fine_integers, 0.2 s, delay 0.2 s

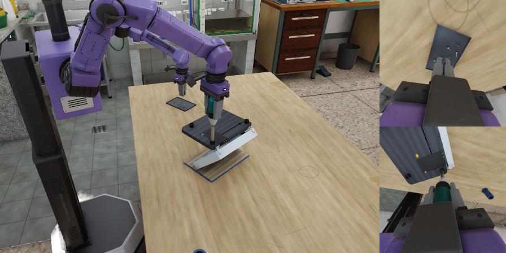R 454 -436 302, -3 0 -100, 17 -98 -1, 36. L 606 170 69, 0 0 -100, -85 -53 0, 7. Base. Camera 7 -1210 827, 35 76 -55, 90 -43 -1
45433,-43646,30178,-31245,-2747,505,3555,60647,17039,6892,27501,-15169,-79,725,0,0,0

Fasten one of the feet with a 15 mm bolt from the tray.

45306,-43215,30205,-31274,-2773,434,2598,60659,17068,6878,27501,-15167,-81,863,-7,1,1
